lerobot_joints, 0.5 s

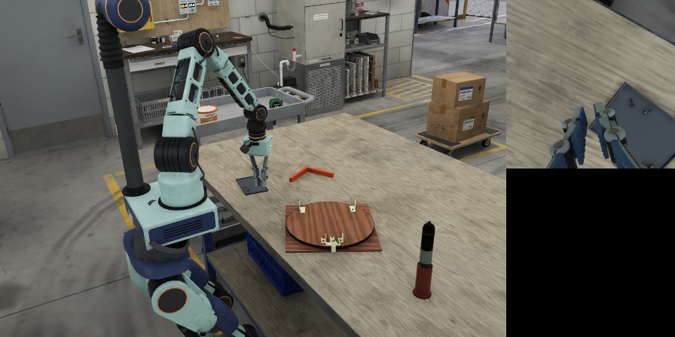R joints -53 37 -25 115 27 33 147, 406 232 820, 1 0 -100, -67 74 -1, 14. Torso joints 330. Base. Camera -314 -1274 1635, 38 83 -41, 90 -44 -6
{"j1.pos": -52.9, "j2.pos": 37.1, "j3.pos": -25.3, "j4.pos": 115.0, "j5.pos": 26.9, "j6.pos": 33.2, "j7.pos": 147.1, "grip.pos": 10, "t1.pos": 330.4, "forward.pos": 0.0, "left.pos": 0.0, "turn_left.pos": 0.0}

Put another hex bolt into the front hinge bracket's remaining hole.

{"j1.pos": -58.7, "j2.pos": 37.4, "j3.pos": -23.6, "j4.pos": 113.5, "j5.pos": 25.7, "j6.pos": 34.2, "j7.pos": 148.7, "grip.pos": 10, "t1.pos": 330.4, "forward.pos": 0.0, "left.pos": 0.0, "turn_left.pos": 0.0}
